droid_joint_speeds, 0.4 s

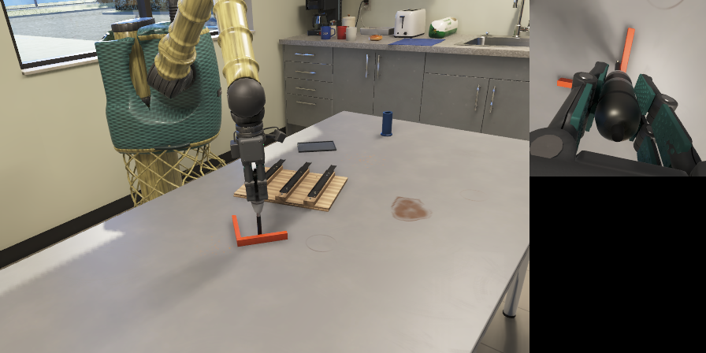R joints 145 25 -55 93 24 -50 95, 494 -822 910, 3 3 -100, 21 -98 -2, 33. Torso joints 523. Base. Camera 678 -1735 1374, -16 89 -42, 99 15 -6

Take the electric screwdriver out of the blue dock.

[-0.02, -0.01, 0.02, 0.00, 0.01, 0.00, 0.02, 0.80, 0.000, 0.000, 0.000, 0.000]
